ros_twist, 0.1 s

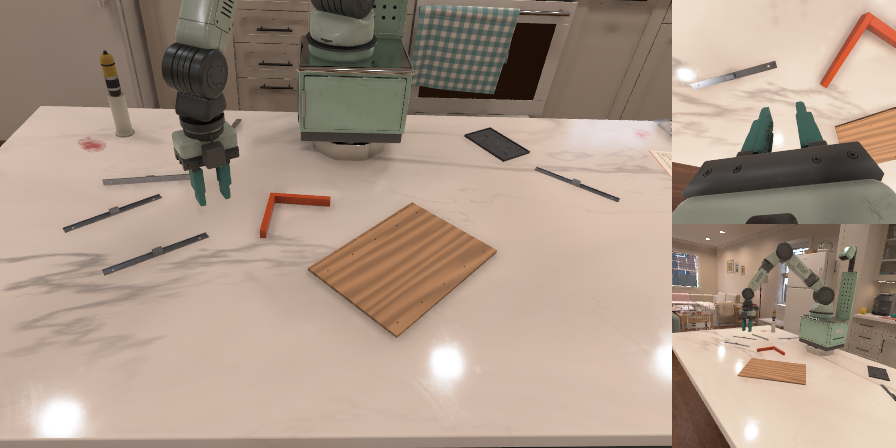R 428 -269 132, 0 0 -100, -50 87 0, 34. Camera 1155 -93 649, -78 5 -62, 3 100 4

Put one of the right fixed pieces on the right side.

twist: {linear: {x: 0.031, y: -0.166, z: -0.107}, angular: {x: 0.04, y: 0.05, z: 0.13}}
gripper: {position: 0.034}
